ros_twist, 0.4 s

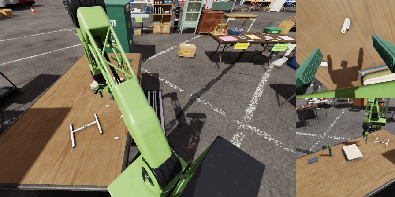R 763 -95 93, 0 0 -100, 87 49 0, 104. Base. Camera -2 138 790, 51 -49 -71, -70 -72 0

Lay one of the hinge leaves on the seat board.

twist: {linear: {x: -0.005, y: 0.008, z: -0.013}, angular: {x: 0.00, y: 0.00, z: -0.86}}
gripper: {position: 0.066}
cmd_vel: {linear: {x: 0.000, y: 0.000}, angular: {z: 0.000}}
